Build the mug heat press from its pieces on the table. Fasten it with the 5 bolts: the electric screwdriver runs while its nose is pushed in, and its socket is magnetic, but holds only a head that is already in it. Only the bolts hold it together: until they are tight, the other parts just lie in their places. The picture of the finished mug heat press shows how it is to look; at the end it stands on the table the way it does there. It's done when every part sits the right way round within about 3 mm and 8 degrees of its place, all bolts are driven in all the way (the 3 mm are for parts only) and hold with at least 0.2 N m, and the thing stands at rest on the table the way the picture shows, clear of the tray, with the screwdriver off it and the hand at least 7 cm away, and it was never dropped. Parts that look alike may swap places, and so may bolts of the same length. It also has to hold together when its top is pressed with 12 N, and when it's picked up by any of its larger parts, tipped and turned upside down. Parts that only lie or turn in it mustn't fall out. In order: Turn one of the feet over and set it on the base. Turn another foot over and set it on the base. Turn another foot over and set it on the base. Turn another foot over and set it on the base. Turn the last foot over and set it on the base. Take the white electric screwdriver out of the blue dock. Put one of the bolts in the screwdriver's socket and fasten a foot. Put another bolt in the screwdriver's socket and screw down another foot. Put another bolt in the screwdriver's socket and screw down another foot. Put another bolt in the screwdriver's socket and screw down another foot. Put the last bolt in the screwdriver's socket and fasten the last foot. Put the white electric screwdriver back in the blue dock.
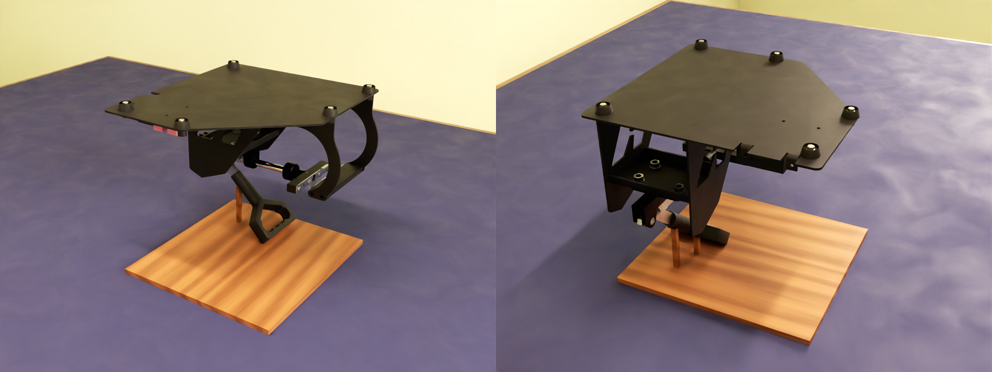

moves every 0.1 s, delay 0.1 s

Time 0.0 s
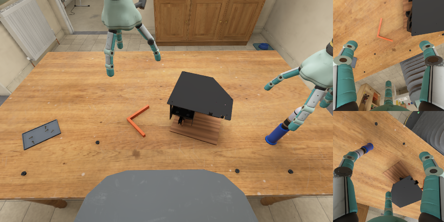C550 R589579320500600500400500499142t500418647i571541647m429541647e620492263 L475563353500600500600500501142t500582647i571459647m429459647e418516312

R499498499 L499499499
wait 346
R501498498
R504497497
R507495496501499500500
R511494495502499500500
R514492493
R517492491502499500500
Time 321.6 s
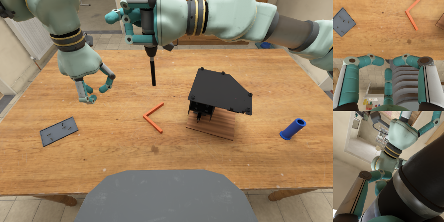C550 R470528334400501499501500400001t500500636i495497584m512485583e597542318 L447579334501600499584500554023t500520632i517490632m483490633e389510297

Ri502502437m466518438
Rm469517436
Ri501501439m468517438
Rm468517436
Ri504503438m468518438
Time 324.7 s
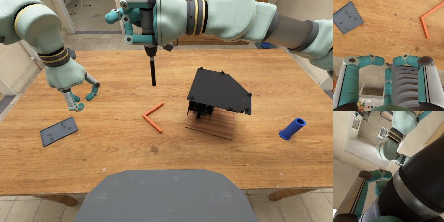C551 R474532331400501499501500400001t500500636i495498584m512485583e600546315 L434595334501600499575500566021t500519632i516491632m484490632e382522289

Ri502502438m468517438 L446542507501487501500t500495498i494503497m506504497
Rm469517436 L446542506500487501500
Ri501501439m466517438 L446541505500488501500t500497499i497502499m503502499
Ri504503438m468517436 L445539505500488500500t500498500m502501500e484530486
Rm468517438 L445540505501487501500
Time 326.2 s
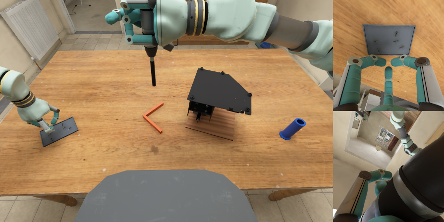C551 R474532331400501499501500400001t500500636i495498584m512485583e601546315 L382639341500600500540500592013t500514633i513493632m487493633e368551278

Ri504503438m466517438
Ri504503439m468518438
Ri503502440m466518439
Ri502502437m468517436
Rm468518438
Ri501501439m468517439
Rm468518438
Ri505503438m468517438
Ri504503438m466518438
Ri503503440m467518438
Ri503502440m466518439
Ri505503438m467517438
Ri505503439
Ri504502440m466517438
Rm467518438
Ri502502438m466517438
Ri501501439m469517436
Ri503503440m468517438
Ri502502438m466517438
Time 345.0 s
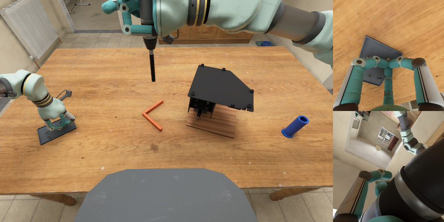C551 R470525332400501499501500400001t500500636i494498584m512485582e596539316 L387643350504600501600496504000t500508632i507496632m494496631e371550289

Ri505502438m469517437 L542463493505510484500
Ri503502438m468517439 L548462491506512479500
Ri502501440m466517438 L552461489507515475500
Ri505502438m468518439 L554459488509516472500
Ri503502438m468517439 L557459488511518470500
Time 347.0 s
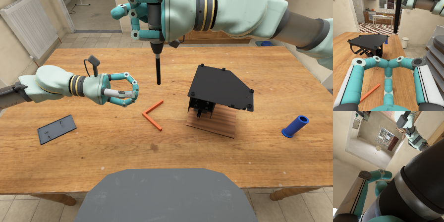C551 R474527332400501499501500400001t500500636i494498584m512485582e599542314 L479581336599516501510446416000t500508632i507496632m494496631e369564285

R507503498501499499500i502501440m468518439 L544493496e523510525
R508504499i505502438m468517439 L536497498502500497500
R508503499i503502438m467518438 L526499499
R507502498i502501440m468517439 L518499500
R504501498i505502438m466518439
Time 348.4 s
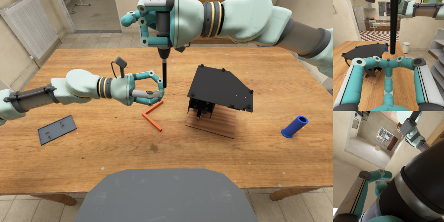C551 R478530332400501499501500400001t500500636i494498584m512485582e602547313 L497579335600510502506450414000t500508632i507496632m494496631e379569296

Ri503502438m468517436
Ri502501440m468517439
Ri505502438m466517438
Ri503502438m469517437
Ri502501440m467517439
Ri505502438m466517438
Ri503502438m469517437
Ri502501440m468517439
Ri505502438m466517438
Ri503502438m468518439
Ri502501440m468517439
Ri505502438m468517437
Ri503502438m468518439
Ri502501440m466517438
Ri505502438m466518439
Ri503502438m467517439
Ri502501440m468517439
Ri505502438m468518439
Ri503502438m466518439
Ri502501440m468517436
Ri505502438m468517439
Ri503502438m466517438
Ri502501440m469517437
Ri505502438m467517439
Ri503502438m466517438
Ri502501440m469517437
Ri505502438m468517439
R501499498501500500500i503502438m466517438
R500500498502500500500i502501440m468518439
R499502498503500500500i505502438m468517439
R498503498504500499500i503502438m468517437
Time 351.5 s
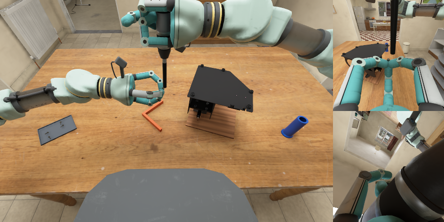C551 R478530331400501499501501400001t500500636i494498583m512485582e602547313 L497579335600510502506450414000t500508632i507496632m494496631e379569296

R498503497504500499500i502501440m468518439
R498502497504500499500i505502438m466517438
R498501497i503502438m466518439
R499500497502500500500i502501440m467517439
Ri505502438m468517439
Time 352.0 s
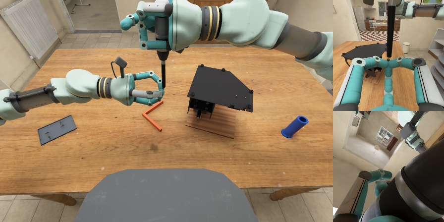C551 R477532331400501499501506400001t500500636i494498583m512485582e601548313 L497579335600510502506450414000t500508632i507496632m494496631e379569296

Ri503502438m468518439
Ri502501440m466518439
Ri505502438m468517437
Ri503502438m468517439
Ri502501440m466517438
Ri505502438m469517437
Ri503502438m467517439
Ri502501440m466517438
Ri505502438m469517437
Ri503502438m468517439
Ri502501440m466517438
Ri505502438m468518439
Ri503502438m468517439
Ri502501440m468517437
Ri505502438m468518439
Ri503502438m466517438
Ri502501440m466518439
Ri505502438m467517439
Ri503502438m468517439
Ri502501440m468518439
Ri505502438m466518439
Ri503502438m468517437
Ri502501440m468517439
Ri505502438m466517438
Ri503502438m469517437
Ri502501440m467517439
Ri505502438m466517438
R500500499i504502440m469517437
R500501500i506503439m468517439
Ri505502440m466517438
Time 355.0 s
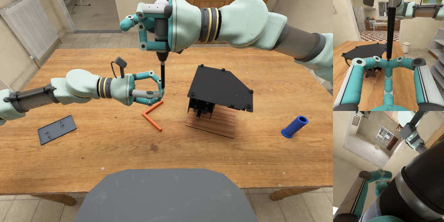C551 R477532331400500499501507400001t500500636i494498583m512485582e601549313 L497579335600510502506450414000t500508632i507496632m494496631e379569296

R500500499i504502440m468518439
R501500498i506503439m468517439
R501501498i505502440m468517437
R500502498i504502440m468518439
R499502498i506503439m466517438
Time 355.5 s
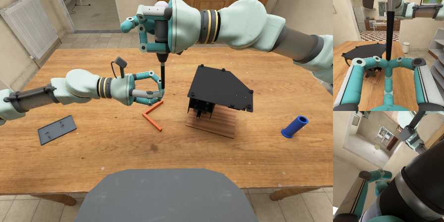C551 R477533331400500499501507400001t500500636i494498583m512485582e601550313 L497579335600510502506450414000t500508632i507496632m494496631e379569296

R499502497i505502440m466518439 Li497502498
R499502497i504502440m467517439 Lt500497499i496503498m504502498
R499502498i506503439m466517438 Lt500497498i496503497m505503497
R499502499i505502440m467518439 Lt500496497i495504496m506504496
Ri504502441m466517439 Lt500495497i494504495m507504495
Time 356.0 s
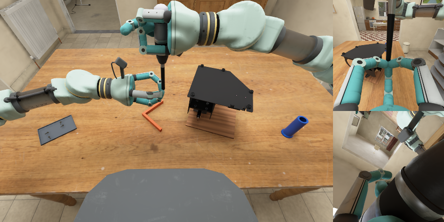C551 R476534331400501499501507400001t500500636i494498583m512485582e601550313 L497580335600510502506450414000t500508632i506495632m493496632e379570296

R499502499i506503439m469517437
R499502499i505502440m467517439
R499502499i504502441m468516437 Lt500496497
R499502498i506503439m468517439
R499502498500500501500i505502440m466517439
R499503498i504502441m468518439
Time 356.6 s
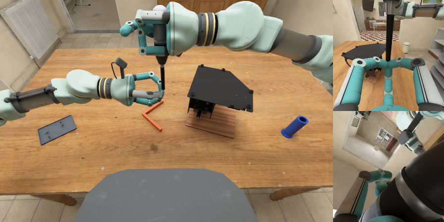C551 R476535331400502499501507400001t500500636i494498583m512485582e601549314 L497580335600510502506450414000t500507632i506495632m492495632e379570296

Ri506503439m466517439
Ri505502440m468517437 Li496505496m506504496
R499502498i504502441m468517439 Lt500498499i498504498m505503498
Ri506503439 Lt500498498i497504497m505503497
R500501498i505502440m467518439 Lm506504497
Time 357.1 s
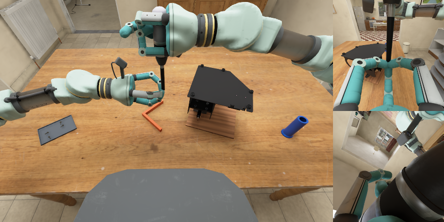C551 R476536331400502499501507400001t500500636i494498583m512485582e601549314 L497580335600510502506450414000t500507632i506495632m492495632e379570296

R501498498i504502441m466517439 Lt500497497i495504495m507504495
R502495498i506503439m467517438 Lt500496497i495505495m508505495
R503493498i505502440m467517439
R503491498i503501438m468517439 Lt500495497i494505495
R502490498i502501440m469517437
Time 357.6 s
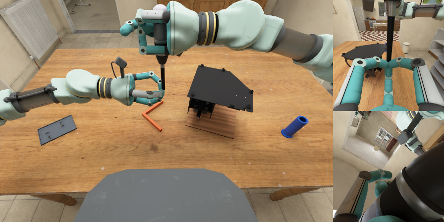C551 R476534331400502499501507400001t500500636i494498583m512485582e601549313 L497579335600509501506450414000t500507632i506495632m493496632e379570296

R501488498i505503439m466517439
R501486498i504501440m467517438 Lt500497498i496504497m504502498
R500486498i506503439m468517439
R500489498i505502441m468517437 Lm505503497
Ri503501438m469517437 Lt500496497i495504496
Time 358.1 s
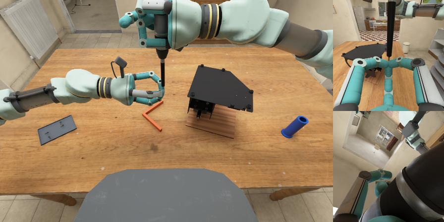C551 R476530331400501499501507400001t500500636i494498583m512485582e601548313 L497579335600510502506450414000t500507632i506495633m493496632e379569296

R500499498i506503438m466518439 Lt500495497i495504495m506504496
Ri505502440m468518439 Li494505495m507504496
Ri505502441m468517439 Lt500495496i494505494m507504495
Ri503501438m467518439
Ri506503438m468517439 Lt500494496m507504495
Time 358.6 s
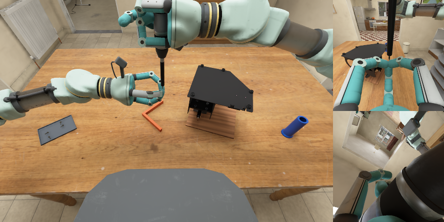C551 R476530331400500499501507400002t500500636i494498583m512485582e601547314 L497579335600510502506450414000t500507632i506495632m494497632e379569296

Ri505502440m466518439
Ri505502441m467517439
Ri503501438m466517439
Ri506503438m468518439
Ri505502440m466517439
Ri505502441m469517437
Ri505503439m468517439
Ri505501440m468516437
Ri503501438m468517440
Ri502501440m466517439
Ri503501438m468518439
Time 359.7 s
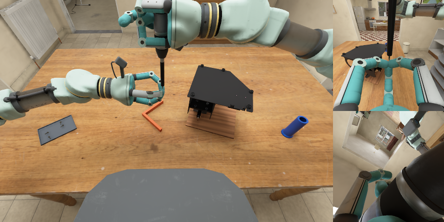C551 R476530331400500499501507400002t500500636i494498583m512485582e601547313 L497579335600510502506450414000t500507632i506495632m494497632e379569296

Ri505502440m466517439
Ri503501438m468517437
Rm468517440
Ri504501440m468517439
Ri503501438m468518439
Ri505502440m468517439
Rm466517438
Rm468518439
Ri506503439m466517439
Ri505501440m469517437
Ri506502438m468517439
Ri503501438m468516437
Rm468517440
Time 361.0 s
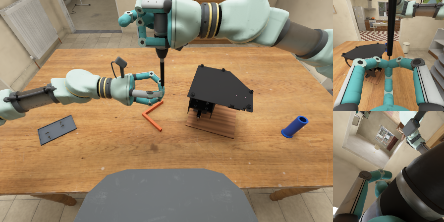C551 R476530331400500499501507400002t500500636i494498583m512485582e601547313 L497579335600510502506450414000t500507632i506495632m494497632e379569296

Ri506503438m466517439
Rm468518439
Rm466517439
Ri504501438m468517437
Rm468517440
Ri505502441m468517439
Rm468518439
Rm466517439
Ri506503439m467517438
Ri505501441m467517439
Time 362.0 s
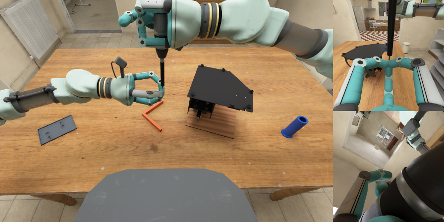C551 R476530331400500499501507400002t500500636i494498583m512485582e601547313 L497579335600510502506450414000t500507632i506495632m494497632e379569296

Ri506502439m468517439
Ri506502438m469517437
Ri503501438m466517439
Ri506503438m467517438
Ri505501440m468517439
Rm468517437
Ri506502439m469517437
Ri506502438m466518439
Ri504502440m468518439
Ri506503439m468517439
Ri505502441m467518439
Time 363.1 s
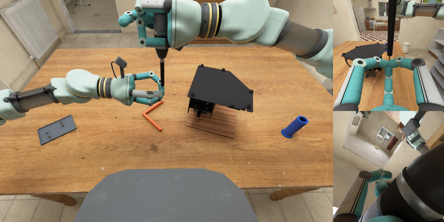C551 R476530331400500499501507400002t500500636i494498583m512485582e601547313 L497579335600510502506450414000t500507632i506495632m494497632e379569296

Rm468517439
Ri506502439m466518439
Ri504502441m467517439
Ri505502440m466517439
Ri506503438m468518439
Ri503500440m466517439
Ri504501438m469517437
Ri505502441m468517439
Rm468516437
Ri502501440m468517440
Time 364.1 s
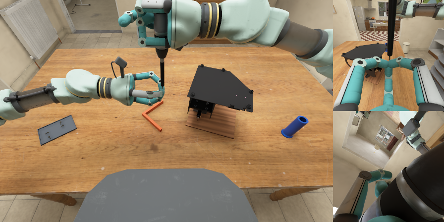C551 R476530331400500499501507400002t500500636i494498583m512485582e601547313 L497579335600510502506450414000t500507632i506495632m494497632e379569296

Ri503501438m466517439
Rm468518439
Ri505502441m466517439
Rm468517437
Rm468518439
Rm466518440
Rm468516437
Ri506502439m469517437
Rm466517439
Rm468517437
Rm467517439
Ri505502441m466517439
Ri503501438m468518439
Ri506503438m467517439
Ri505501440
Rm467518439
Rm466517439
Ri506502439m468516437
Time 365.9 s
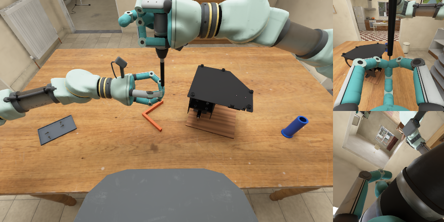C551 R476530331400500499501507400002t500500636i494498583m512485582e601547313 L497579335600510502506450414000t500507632i506495632m494497632e379569296

Ri506502438m467518439
Rm468517439
Rm466518439
Ri505502440m468518439
Rm468517439
Rm466517439
Ri506503439m467518439
Ri505502441m466517439
R501496499
R502495499i507502439m467517439 L500498499t500495497i494505495
R506493500i504502441m468517439 L498498499t500498498i498503497m503501497
R512493502i505502440m469517437 L495498499t500504500i504499500m497498500
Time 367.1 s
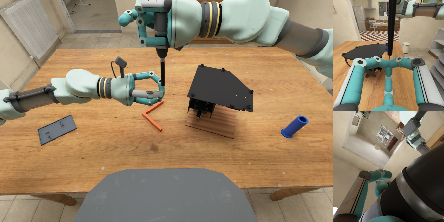C551 R476530331400500499501507400002t500500636i494498583m512485582e601547313 L497579335600510502506450414000t500507632i506495632m494497632e379569296

R521495504500501499500i506503439m466517439 L490498498t500507500i507497500m494496500
R530498507500502499500i505502441m467517438 L490498499m494497501
R540502510500504499500m467517440 L498498501498500500500
R549505513500505500500i506502439m468517437 L514499504494500501500
R557510517501507500500m468518439 L534500506488501503500
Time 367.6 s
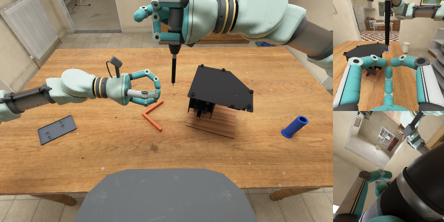C551 R485529334400501501499507400002t500500636i494498583m512485582e607550310 L494579335600510502506450414012t500514632i512493632m488493632e377569294

R563513519501507499500i505502441m468517439 L551501507481501505500
R566514520501508499500i503501438m468516437 L563501509473500506500
R567513519501509499500i505503439m468517440 L569502509467499508500e559469549
R565511519501509499500i505501440m468517439 L573503508463498510500
R563510520500510499500m467518439 L574504506461497511500
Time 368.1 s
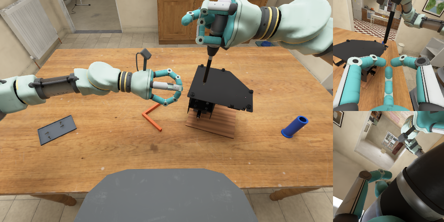C551 R510534342401501511489508401002t500500636i493498583m512485582e621558296 L513580339599515497509428432013t500514632i513493632m487493633e392563309

R562511521500509499500m467517439 L573505507461496512500
R563512521500509499500i506502439m468517440 L572506508461495512500
R563514521501509499500i507502439m468518439 L570507509463495512500
R562515520501508499500m467517439 L568508508467495511500
R557515518501507499500m466518439 L565510505473495510500e579485510
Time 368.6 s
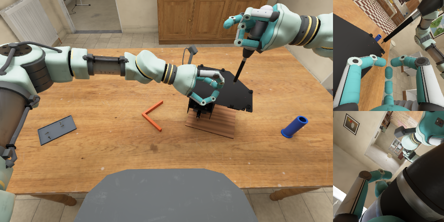C551 R536540352403501525475508403002t500500636i493498583m512485582e630562282 L543584342596528489525405480013t500514632i513493632m487493633e422550324

R549515516500505499500m468518439e506505487 L557511502479496508500
R539515513500504499500m468517440 L542512498487497505500
R528518510500503499500m466517439 L526512496
R516515506m467518439
R507513503m466517440
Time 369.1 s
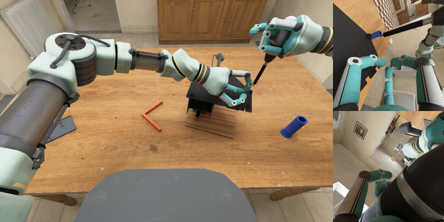C551 R556547359405501532468508406002t500500636i493498583m512485582e633565275 L564589344593534484535407509013t500514632i513493632m487493633e446548326

R501508500m468516437
R499504499m467518439 L499499498
R498501499m467517439
Rm466518439
Rm468518439
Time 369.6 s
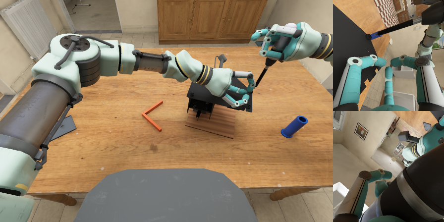C551 R558551360405501533468509406002t500500636i493498583m512485582e633566274 L565590343593534485535407509013t500514632i513493632m487493633e448548326

Rm468517440
Rm466517439
Rm467518439
Rm466517440
Rm468516437
Rm467518439
Rm467517439
Rm466518439
Rm468518439
Rm468517440
Rm466517439
Rm467518439
Rm466517440
Rm468516437
Rm467518439
Rm467517439
Rm466518439
Rm468518439
Rm468517440
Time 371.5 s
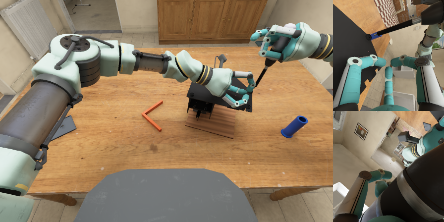C551 R558551360405501533468509406002t500500636i493498583m512485582e633566275 L565590343593534485535407509013t500514632i513493632m487493633e448548326

Rm466517439
Rm467518439
Rm466517440
Rm468516437
Rm467518439
Rm467517439
Rm466518439
Rm468518439
Rm468517440
Rm466517439
Rm467518439
Rm466517440
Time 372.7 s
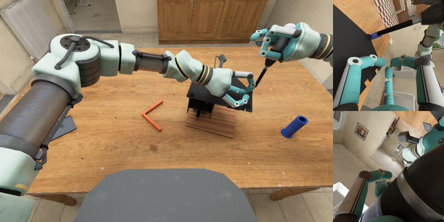C551 R558551360405501533468509406002t500500636i493498583m512485582e633566275 L565590343593534485535407509013t500514632i513493632m487493633e448548326

Rm468516437
Rm467518439
Rm467517439
Rm466518439
Rm468518439
Rm468517440
Rm466517439
Rm467518439
